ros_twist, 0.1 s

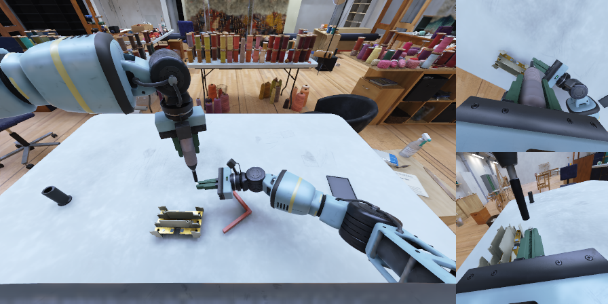R 487 104 110, -1 99 -17, 100 1 0, 3. L 486 113 295, 0 1 -100, 32 -95 -1, 36. Base. Head 0 45. Camera 172 0 603, 71 0 -71, 0 -100 0

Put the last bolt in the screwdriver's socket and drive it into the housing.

right_twist: {linear: {x: -0.001, y: 0.001, z: 0.037}, angular: {x: 0.00, y: 0.00, z: 0.00}}
right_gripper: {position: 0.000}
left_twist: {linear: {x: 0.000, y: 0.000, z: 0.000}, angular: {x: 0.00, y: 0.00, z: 0.00}}
left_gripper: {position: 0.000}
cmd_vel: {linear: {x: 0.000, y: 0.000}, angular: {z: 0.00}}
head: {pan: 0.00, tilt: 0.00}
